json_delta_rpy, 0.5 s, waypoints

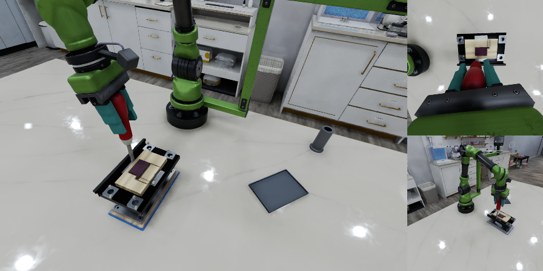R 352 19 225, -5 24 -97, 99 17 -1, 38. Camera 607 294 500, -70 -25 -67, -38 92 6

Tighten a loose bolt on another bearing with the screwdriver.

{"arm": {"position": {"x": -31.5, "y": 0.4, "z": 33.9}, "rotation": {"roll": 0.1, "pitch": -0.5, "yaw": 0.1}, "grip": 0.00}}
